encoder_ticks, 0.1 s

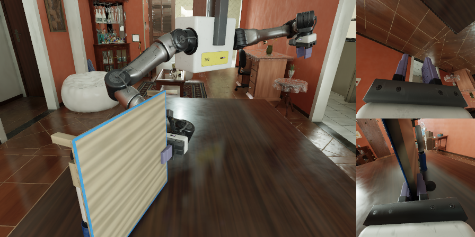R joints 17 67 -46 99 -30 -88 -68, 474 -616 118, 50 -87 2, -87 -50 -1, 9. L joints 111 65 -94 127 95 -107 134, 403 329 338, 8 25 -97, -96 29 0, 34. Torso joints 302. Base. Camera 934 -908 466, -73 56 -39, 61 79 1
2238,2815,1526,3176,1710,1051,1276,9,3306,2790,973,3498,3124,829,3571,34,302,0,0,2048

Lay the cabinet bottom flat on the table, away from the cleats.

2231,2810,1526,3208,1718,1011,1262,0,3306,2795,973,3500,3123,827,3569,34,302,0,0,2048
